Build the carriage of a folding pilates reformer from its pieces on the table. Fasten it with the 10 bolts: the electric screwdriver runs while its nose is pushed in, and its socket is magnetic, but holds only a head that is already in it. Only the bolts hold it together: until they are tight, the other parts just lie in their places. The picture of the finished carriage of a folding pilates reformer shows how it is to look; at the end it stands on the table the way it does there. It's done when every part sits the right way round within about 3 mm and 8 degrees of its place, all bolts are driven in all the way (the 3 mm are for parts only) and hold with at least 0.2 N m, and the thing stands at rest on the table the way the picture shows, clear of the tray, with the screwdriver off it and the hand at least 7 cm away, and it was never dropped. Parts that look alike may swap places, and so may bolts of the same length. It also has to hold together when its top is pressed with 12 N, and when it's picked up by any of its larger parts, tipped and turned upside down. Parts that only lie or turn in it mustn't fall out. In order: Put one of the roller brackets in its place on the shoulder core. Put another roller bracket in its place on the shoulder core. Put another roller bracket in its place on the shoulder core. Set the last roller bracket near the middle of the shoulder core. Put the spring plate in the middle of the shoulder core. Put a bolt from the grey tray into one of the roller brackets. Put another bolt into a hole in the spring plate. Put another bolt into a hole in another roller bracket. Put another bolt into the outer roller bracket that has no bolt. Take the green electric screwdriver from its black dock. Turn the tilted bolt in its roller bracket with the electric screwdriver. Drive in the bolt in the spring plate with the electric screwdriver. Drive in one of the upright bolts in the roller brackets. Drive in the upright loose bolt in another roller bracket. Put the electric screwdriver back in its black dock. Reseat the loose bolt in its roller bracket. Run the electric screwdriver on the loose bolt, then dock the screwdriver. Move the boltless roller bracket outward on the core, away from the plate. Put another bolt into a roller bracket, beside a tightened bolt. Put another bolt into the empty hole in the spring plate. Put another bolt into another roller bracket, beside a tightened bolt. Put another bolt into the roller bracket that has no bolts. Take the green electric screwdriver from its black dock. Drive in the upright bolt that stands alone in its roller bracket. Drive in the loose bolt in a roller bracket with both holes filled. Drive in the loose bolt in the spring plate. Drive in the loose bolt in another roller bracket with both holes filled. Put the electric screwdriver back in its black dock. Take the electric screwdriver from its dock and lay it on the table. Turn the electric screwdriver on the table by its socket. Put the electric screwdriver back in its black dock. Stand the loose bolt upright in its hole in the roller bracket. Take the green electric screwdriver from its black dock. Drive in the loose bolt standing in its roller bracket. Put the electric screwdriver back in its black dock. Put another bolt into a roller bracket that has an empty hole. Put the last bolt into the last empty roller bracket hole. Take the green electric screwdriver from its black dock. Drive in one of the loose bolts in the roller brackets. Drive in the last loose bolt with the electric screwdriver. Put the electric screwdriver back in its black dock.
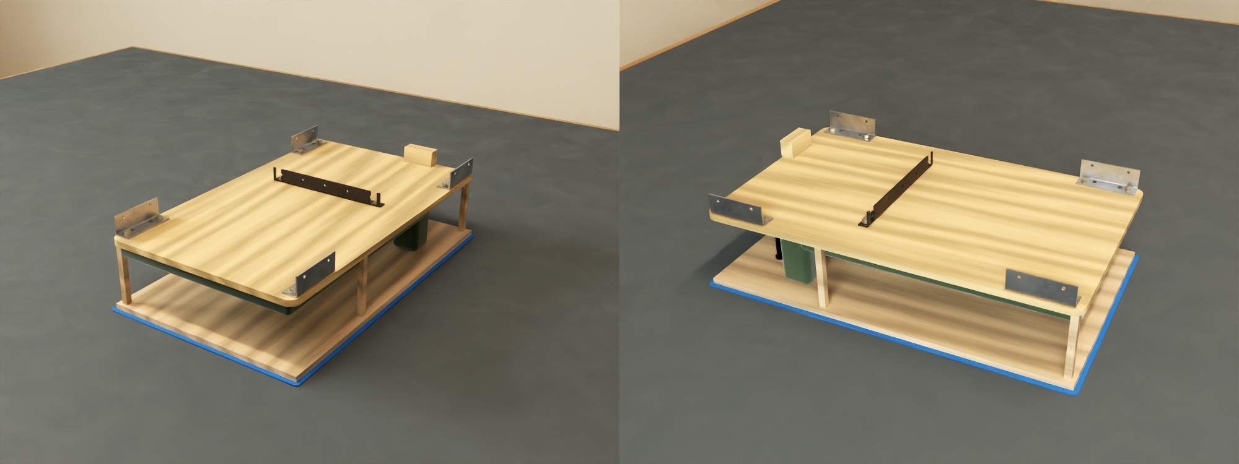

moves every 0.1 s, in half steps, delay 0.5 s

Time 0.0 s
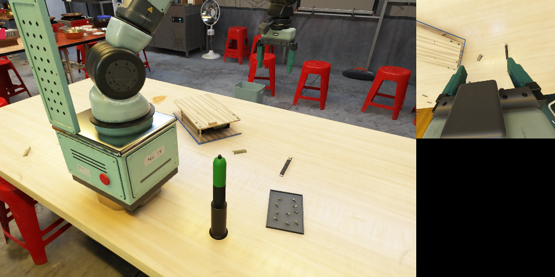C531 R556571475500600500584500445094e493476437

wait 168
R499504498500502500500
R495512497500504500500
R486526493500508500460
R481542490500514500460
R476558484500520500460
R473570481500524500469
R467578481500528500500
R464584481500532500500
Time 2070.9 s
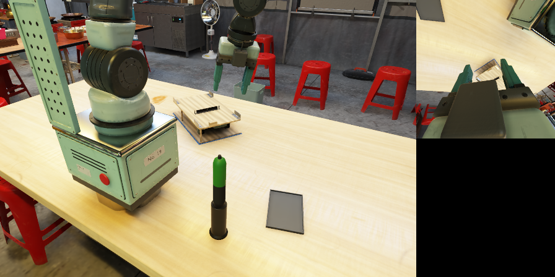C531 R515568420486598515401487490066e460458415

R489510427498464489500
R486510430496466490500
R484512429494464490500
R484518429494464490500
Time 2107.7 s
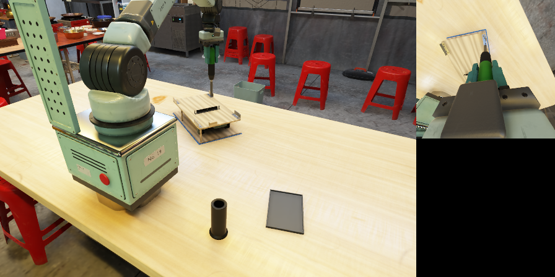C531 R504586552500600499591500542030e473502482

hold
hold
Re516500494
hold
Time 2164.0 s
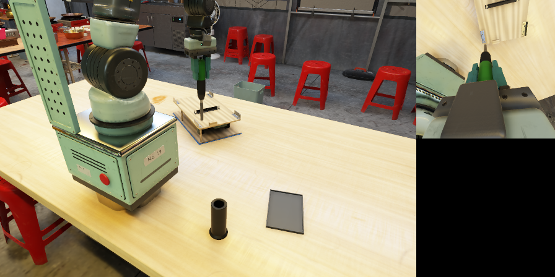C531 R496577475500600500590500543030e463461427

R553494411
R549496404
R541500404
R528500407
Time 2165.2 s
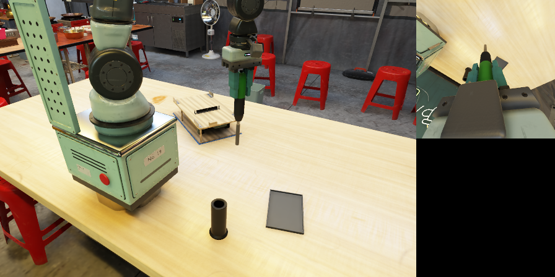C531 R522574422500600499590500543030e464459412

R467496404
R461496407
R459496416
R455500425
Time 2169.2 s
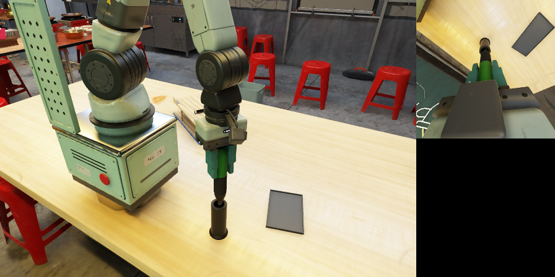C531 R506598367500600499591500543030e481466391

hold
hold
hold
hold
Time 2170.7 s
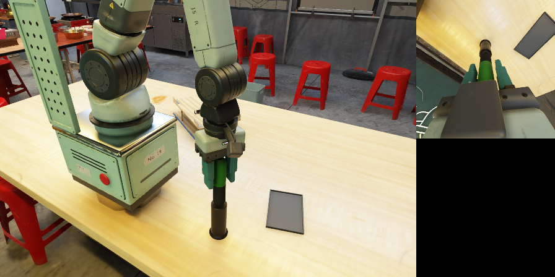C531 R506602367500600500590500543042e483467387

R500488500
R501474502e474486510
R500452500
R499434498
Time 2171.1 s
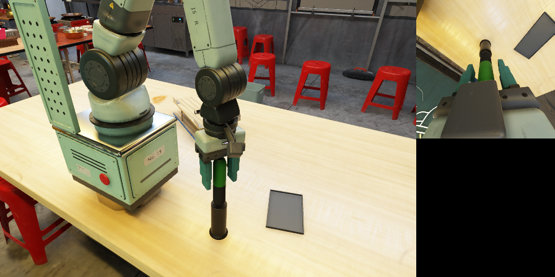C531 R506602367500600500590500543054e483467387

R500428497
R500432500
R498446501
R498462501
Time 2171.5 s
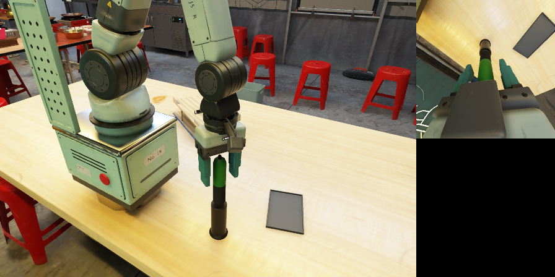C531 R506596368500600500591500542060e477464390

R497480500
hold
R500500500
hold
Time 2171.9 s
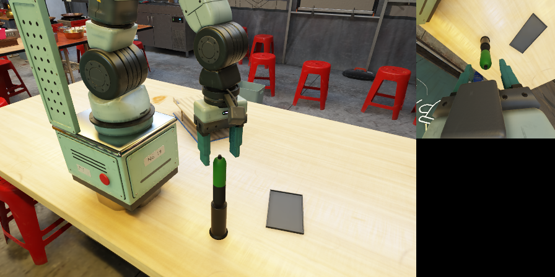C531 R506583367500600500590500543060e465459397

hold
hold
hold
hold
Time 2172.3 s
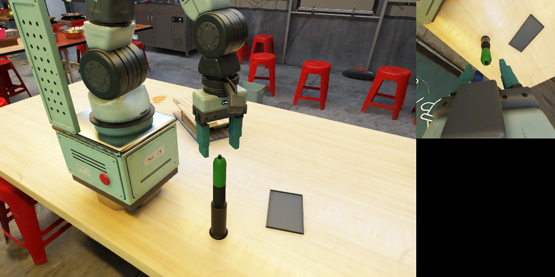C531 R505580367500600500590500543060e462459398

hold
hold
hold
hold
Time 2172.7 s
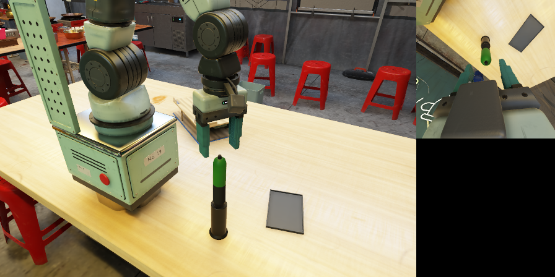C531 R505580368500600500590500543060e462459398

hold
hold
hold
hold
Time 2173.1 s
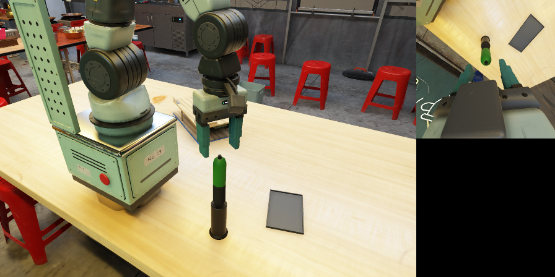C531 R505580368500600500590500543060e462459398

done
